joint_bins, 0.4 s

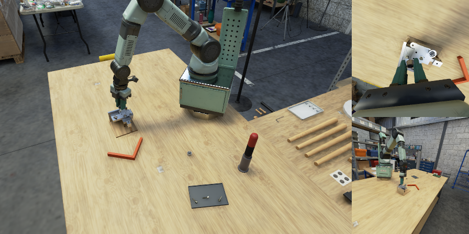R joints 48 41 -5 119 -13 14 -25, 257 -390 118, -1 -16 -99, 24 96 -16, 21. Camera 1030 166 841, -71 -24 -66, -32 95 1

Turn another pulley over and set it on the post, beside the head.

178 129 183 161 129 64 117 0
